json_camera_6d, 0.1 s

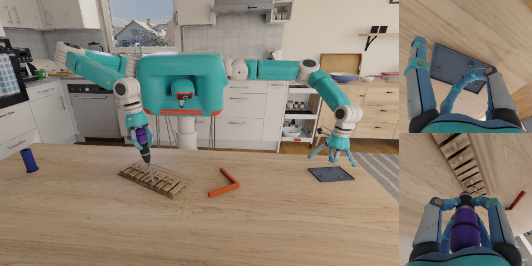R -211 44 806, 19 94 28, 95 -10 -30, 29, tips 0 -21 123, 20 0 122, 0 21 122, -21 0 122. L 558 121 914, -6 91 40, 31 -37 88, 0, tips 0 6 110, 84 0 118, 0 -5 110, -86 0 117. Base. Camera 535, -2 -92 -40
{"right": {"position": [-0.211, 0.044, 0.806], "rotation": [0.250, -0.321, 0.914, 0.949, -0.103, -0.296], "gripper": 0.029, "thumb": [0.000, -0.021, 0.123], "index": [0.020, 0.000, 0.122], "middle": [0.000, 0.021, 0.122], "ring": [-0.021, 0.000, 0.122]}, "left": {"position": [0.558, 0.121, 0.914], "rotation": [-0.948, -0.177, 0.264, 0.312, -0.368, 0.876], "gripper": 0.000, "thumb": [0.000, 0.006, 0.110], "index": [0.084, 0.000, 0.118], "middle": [0.000, -0.005, 0.110], "ring": [-0.086, 0.000, 0.117]}, "base": [0.000, 0.000, 0.000]}

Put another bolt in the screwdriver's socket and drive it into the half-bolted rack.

{"right": {"position": [-0.229, 0.046, 0.819], "rotation": [0.262, -0.283, 0.923, 0.915, -0.230, -0.331], "gripper": 0.014, "thumb": [-0.001, 0.002, 0.110], "index": [-0.007, -0.003, 0.105], "middle": [-0.004, -0.009, 0.103], "ring": [0.010, -0.003, 0.102]}, "left": {"position": [0.506, 0.116, 0.915], "rotation": [-0.947, -0.250, 0.204, 0.285, -0.353, 0.891], "gripper": 0.000, "thumb": [0.000, 0.005, 0.109], "index": [0.083, 0.000, 0.118], "middle": [0.000, -0.001, 0.107], "ring": [-0.088, 0.000, 0.115]}, "base": [0.000, 0.000, -0.001]}
